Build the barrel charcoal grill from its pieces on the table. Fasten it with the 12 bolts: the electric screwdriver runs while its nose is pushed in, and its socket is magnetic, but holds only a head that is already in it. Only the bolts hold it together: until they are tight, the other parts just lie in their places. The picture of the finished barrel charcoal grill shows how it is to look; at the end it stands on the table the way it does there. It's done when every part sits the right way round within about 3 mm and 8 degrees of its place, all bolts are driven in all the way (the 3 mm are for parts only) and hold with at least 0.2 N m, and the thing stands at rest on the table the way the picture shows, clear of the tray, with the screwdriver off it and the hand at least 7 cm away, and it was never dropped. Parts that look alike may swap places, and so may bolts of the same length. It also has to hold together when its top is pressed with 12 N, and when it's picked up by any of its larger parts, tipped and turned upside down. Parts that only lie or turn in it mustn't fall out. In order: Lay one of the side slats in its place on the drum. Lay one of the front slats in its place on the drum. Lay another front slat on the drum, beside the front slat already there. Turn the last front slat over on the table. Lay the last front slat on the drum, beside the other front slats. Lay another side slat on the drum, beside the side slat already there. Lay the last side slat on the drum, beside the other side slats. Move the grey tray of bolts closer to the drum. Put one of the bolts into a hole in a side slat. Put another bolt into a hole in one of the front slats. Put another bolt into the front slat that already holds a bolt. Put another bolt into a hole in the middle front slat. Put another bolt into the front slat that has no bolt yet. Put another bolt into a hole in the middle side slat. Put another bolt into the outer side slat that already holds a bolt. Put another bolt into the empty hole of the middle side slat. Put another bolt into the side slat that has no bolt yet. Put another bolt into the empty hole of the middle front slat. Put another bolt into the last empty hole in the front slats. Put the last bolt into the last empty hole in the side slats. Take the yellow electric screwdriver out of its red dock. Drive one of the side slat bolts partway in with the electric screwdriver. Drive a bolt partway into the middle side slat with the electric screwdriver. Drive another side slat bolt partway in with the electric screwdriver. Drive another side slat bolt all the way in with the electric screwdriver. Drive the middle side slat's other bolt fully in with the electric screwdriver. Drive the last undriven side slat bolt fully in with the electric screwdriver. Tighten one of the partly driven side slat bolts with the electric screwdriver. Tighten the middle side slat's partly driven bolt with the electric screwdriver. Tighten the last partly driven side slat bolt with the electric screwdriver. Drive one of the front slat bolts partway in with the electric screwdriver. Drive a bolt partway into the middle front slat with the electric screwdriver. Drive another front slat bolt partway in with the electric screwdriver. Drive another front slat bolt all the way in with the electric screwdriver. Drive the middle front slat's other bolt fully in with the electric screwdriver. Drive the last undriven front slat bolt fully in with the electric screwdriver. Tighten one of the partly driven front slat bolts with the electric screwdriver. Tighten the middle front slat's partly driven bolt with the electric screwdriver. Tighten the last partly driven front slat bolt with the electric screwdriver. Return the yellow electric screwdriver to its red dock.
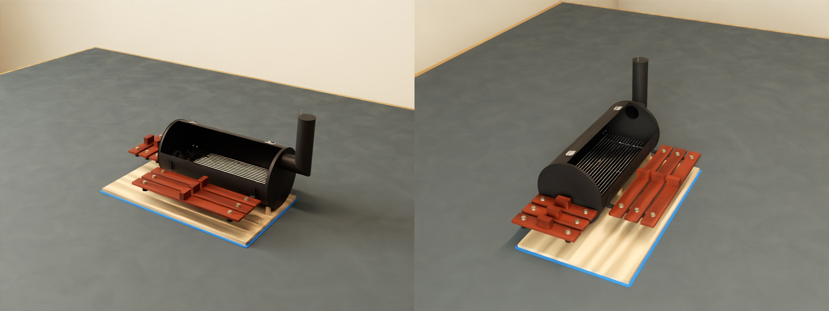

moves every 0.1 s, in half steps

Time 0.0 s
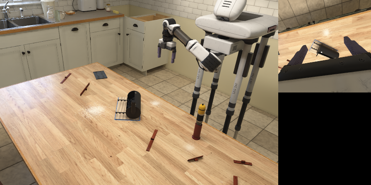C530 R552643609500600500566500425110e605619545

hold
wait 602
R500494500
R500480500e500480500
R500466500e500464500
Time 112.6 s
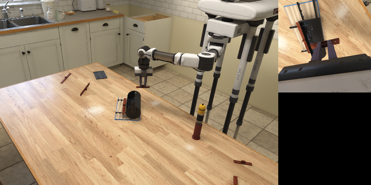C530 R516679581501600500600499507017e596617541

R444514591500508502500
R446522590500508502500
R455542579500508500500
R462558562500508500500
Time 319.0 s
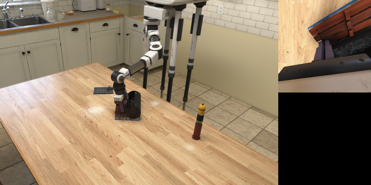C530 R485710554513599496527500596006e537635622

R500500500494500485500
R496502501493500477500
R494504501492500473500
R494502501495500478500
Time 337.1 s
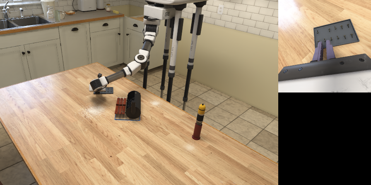C530 R435714626492562578599500510011e511657631

R497510519500494500500
R496514529500490500500
R496516531500490500500
R499516522
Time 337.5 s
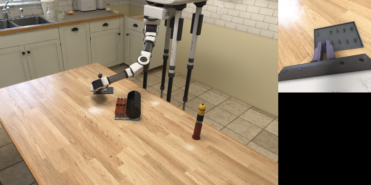C530 R435717631487562578599500516011e517661632

R499514510
R498510502500498500500
R500508500
R500504500
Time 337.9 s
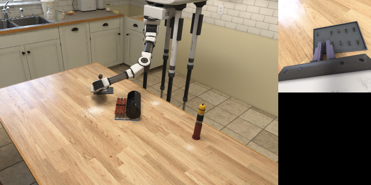C530 R435719632486562577598500518011e518662632

hold
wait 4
R500502500500500500497
hold
hold
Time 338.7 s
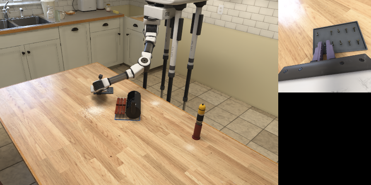C530 R435719632486562577598500518011e517662632

hold
R500502502500500500497
hold
hold
R500502500
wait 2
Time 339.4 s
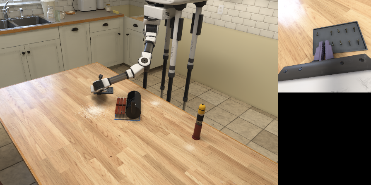C530 R435719632486562578598500518006e518662632

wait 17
R500498500
R500490500
R504474497498502500500
R513446492490502499500
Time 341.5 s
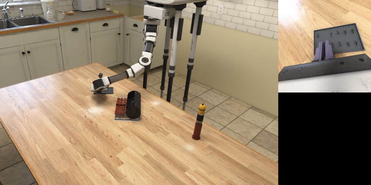C530 R435716632487563577599500517006e519661632

R528430486481502497500
R549442475473504496500
R564462469467506495500
R572478464465508495500
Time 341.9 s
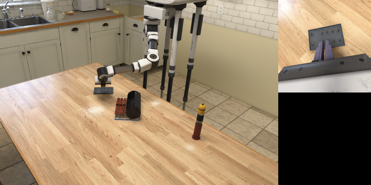C530 R446705626491578562599500514006e532653627

R573486461465508495500
R575490461465508497500
R577492461465506497500
R579496460465506497500
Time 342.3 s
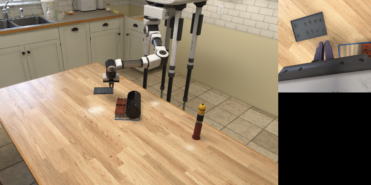C530 R463703618496592540600501509006e547646626

R579498458465506497500
R579498458465506497500
R577498461463506497500
R573500461463508497500e572480522
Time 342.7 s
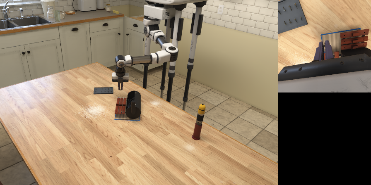C530 R479702610499599514600500504006e564639629

R571502462465508499500
R566502464467506499500
R557504472469506498500
R538506481476504499500
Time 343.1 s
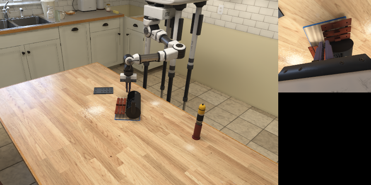C530 R492703603500600491600500499006e577636635

R521508489486502500500
R509504495
R504502499498500500500
hold
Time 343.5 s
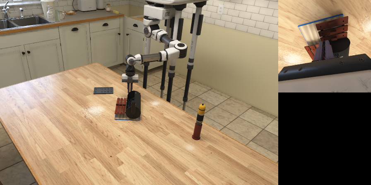C530 R494704602500599486600500499006e580636636

hold
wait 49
R500502500
R500508500
R498514500
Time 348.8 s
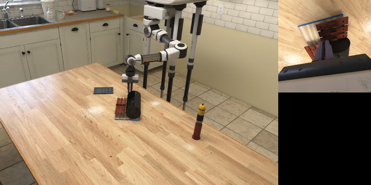C530 R494705602500599486600500499006e580636637

R498518500
R498516500
R500512500
hold
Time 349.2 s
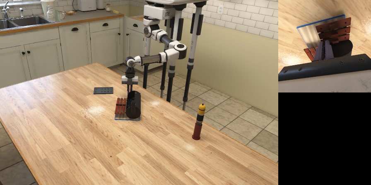C530 R494708602500599486600500499006e580637636

R500504500
hold
R500502500
R500502498
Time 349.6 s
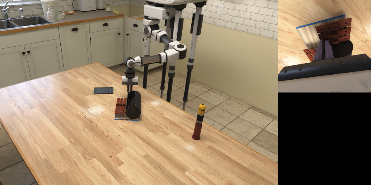C530 R494708602500599486600500499006e580637636

hold
R500502498496500501500
R500502500486500500500e507506507
R500502500478500501500
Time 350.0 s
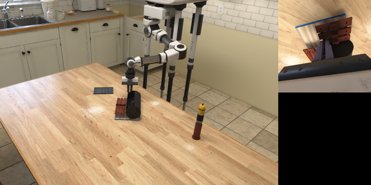C530 R494709602500598482600500499006e580638637

R500502502472500500500
R503502504476500499500
hold
R500500500496500501500
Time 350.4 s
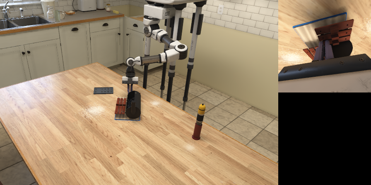C530 R494709602500594467600500499006e582638638

hold
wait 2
R500500500500500500505
hold
hold
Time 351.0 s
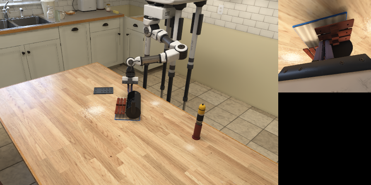C530 R494709602500594466600500499006e582638638

hold
hold
hold
hold
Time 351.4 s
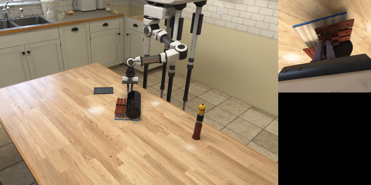C530 R494709602500594466600500499011e582638638

hold
hold
hold
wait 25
R500496500
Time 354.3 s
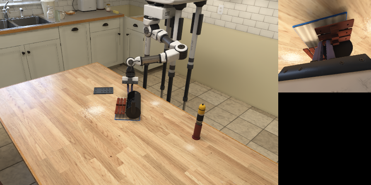C530 R494709602500594466600500499011e582638638

R500488502
R496480503504500499500
R479480509518500499500
R462484516530500500500
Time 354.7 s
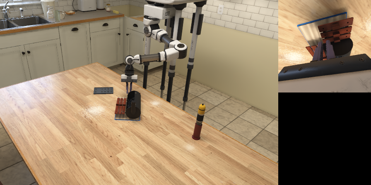C530 R491705603500597474600500499011e580637637

R450492521536500499500
R445496524536502499500e443516472
R441498527536502501500
R441498527538500499500
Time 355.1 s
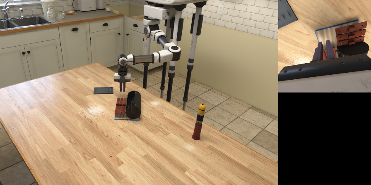C530 R480705609500600501600500498011e569639631

R443498526538500499500
R441502529536500501500
R441502529536500499500
R441502527536500499500
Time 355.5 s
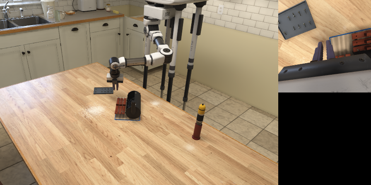C530 R467705614501596528600500498011e554642627

R439504527538502499500
R441504527538500499500
R441506529536500499500
R443506526536500499500
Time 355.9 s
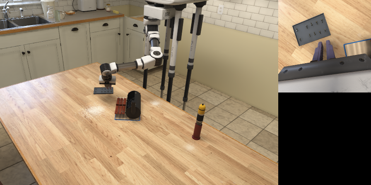C530 R454705620502584554600500497011e538647625

R443510524536500499500
R445516522536500499500
R451526523536500499500
R458532520530500500500
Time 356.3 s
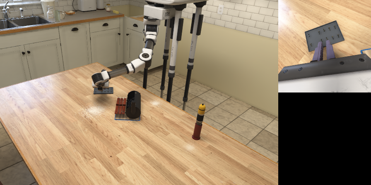C530 R443710625502567574600500497011e519652628

R474534514520500501500
R487530506510500501500
R496518503
hold
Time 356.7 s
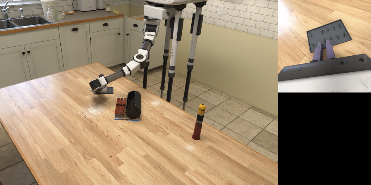C530 R440715626502561579600500497011e510656631

hold
hold
hold
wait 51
R501502504
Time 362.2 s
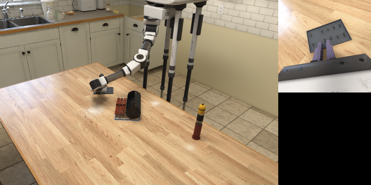C530 R440714626502561579600500497011e510656631

R500508514500496500500
R499512522500494500500
R500516528500492500500
R500516526500492500500
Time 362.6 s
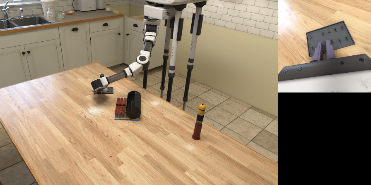C530 R440717630499562579600500501011e515659631

R500514516
R501512506
R500508502
R500504500
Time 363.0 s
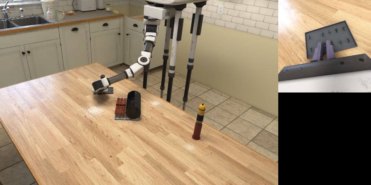C530 R440719633498562579600500503011e517661632

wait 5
R500502500500500500497
hold
hold
hold
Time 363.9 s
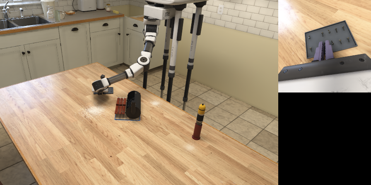C530 R440719632498561579600500503007e516661632

R500502500500500500497
hold
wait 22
R500496500
R500486500
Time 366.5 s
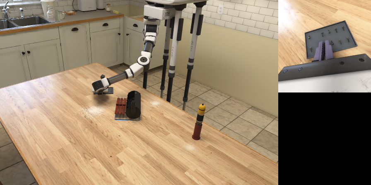C530 R441719633498561579600500503006e517661632

R506460497496498501500
R515430494490498499500
R536422485480496499500
R559436473471494498500
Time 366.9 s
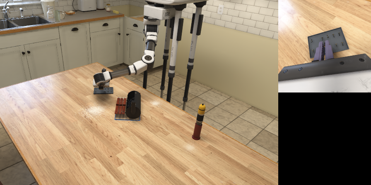C530 R443709632497566575600500504006e526655628

R578456463465492499500
R585472460464492499500
R589484459463492497500
R593488459463492495500
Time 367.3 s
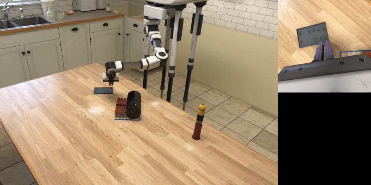C530 R462700623494585553599501511006e549648627

R595492456463494495500
R597496456465494495500e590476524
R595498456465492493500
R595498456463492493500
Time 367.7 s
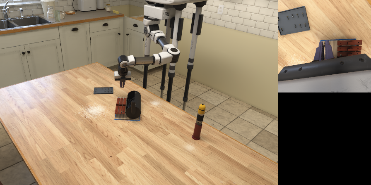C530 R482699614495596528599500516006e569642632

R593500459463492493500
R591500459465492493500
R583504462465494493500e566482539
R576508467464494491500
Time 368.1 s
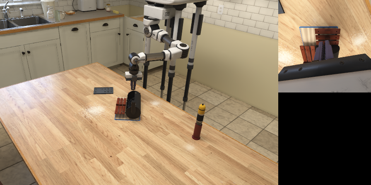C530 R502699605499600500598501522006e585636640

R557516478473494492500
R533524487483496496500
R513524494
hold
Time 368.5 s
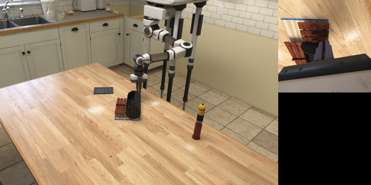C530 R510704602503599487597501524006e591636645

R500504498
hold
R500500500
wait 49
R500504500
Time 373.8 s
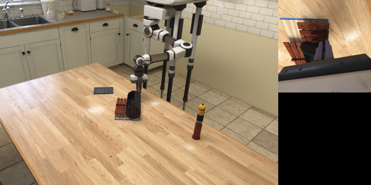C530 R510704602503599487597500524006e591636645

R500510500
R500516500
R500518502
R498516502
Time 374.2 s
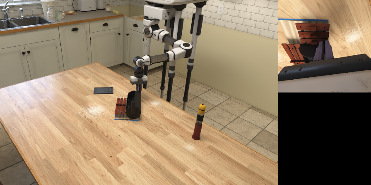C530 R510707602503599487597500524006e591638645

R498510500
R500506498
hold
R500502500
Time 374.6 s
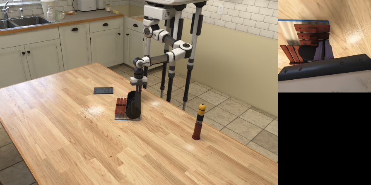C530 R510708602503599487597500524006e591638645

Re498508502
R500502498
hold
R500502500492500497500
